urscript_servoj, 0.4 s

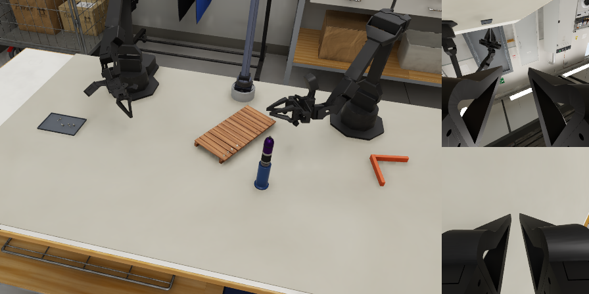R joints 11 -14 136 28 39 -128, 358 -350 97, 31 36 -88, 80 41 45, 11. L joints 35 0 141 138 59 10, 333 134 196, 34 -94 1, 91 33 26, 36. Camera 1261 138 887, -72 -12 -69, -21 98 4
servoj([0.1917, -0.2475, 2.3686, 0.4906, 0.6808, -2.2256]) # right
rq_move(211) # right
servoj([0.6171, 0.0054, 2.4550, 2.4152, 1.0326, 0.1703]) # left
rq_move(118) # left

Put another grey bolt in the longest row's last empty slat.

servoj([-0.1003, -0.2138, 2.3773, 0.6331, 0.8084, -2.3220]) # right
